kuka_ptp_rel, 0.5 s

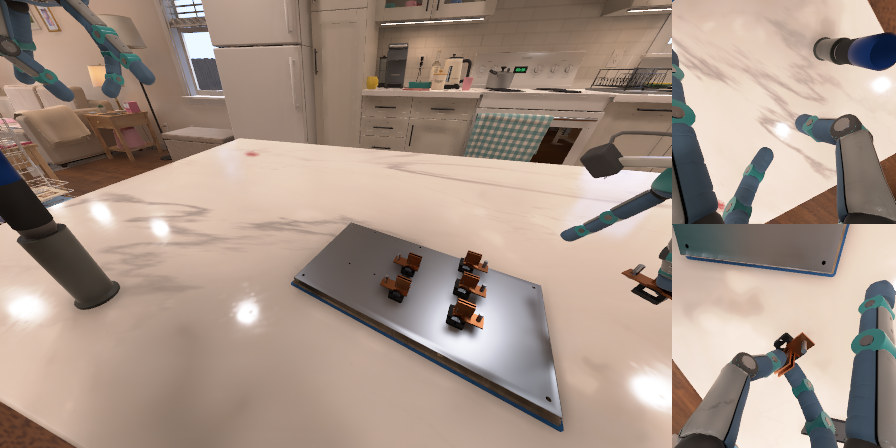R joints 74 75 -84 124 91 -79 130, 342 -307 103, -15 -7 -99, 40 -92 0, 2, tips 0 -7 123, 85 0 117, 0 9 123, -79 0 120. L joints 71 71 -50 104 -85 102 -141, 451 329 251, 0 0 -100, -99 17 0, 32, tips 0 23 123, 96 0 108, 0 -23 123, -95 0 110. Torso joints 414. Base. Camera 165 7 265, 83 7 -56, 8 -100 0

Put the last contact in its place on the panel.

R: PTP_REL {A1 7.66, A2 -19.66, A3 -0.50, A4 -13.10, A5 0.34, A6 -4.29, A7 -16.53}
R: GRIP(0.0)
L: PTP_REL {A1 0.84, A2 0.15, A3 0.40, A4 -0.11, A5 0.62, A6 0.81, A7 0.16}
L: GRIP(32.7)
SET_torso({t1 -7.0})
